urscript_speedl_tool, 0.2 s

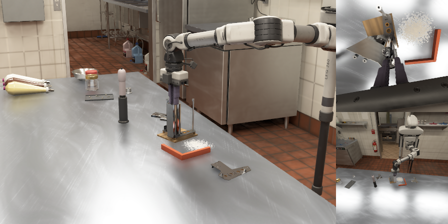R 20 486 1683, 0 100 0, 66 0 -76, 13. Base. Camera 648, 0 30 95, 100 1 0

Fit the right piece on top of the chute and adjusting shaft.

speedl(in_tool([0.003, 0.005, 0.000, 0.00, 0.00, 0.00]), a=5)
rq_move(224)
set_base([0.000, 0.000, 0.00])
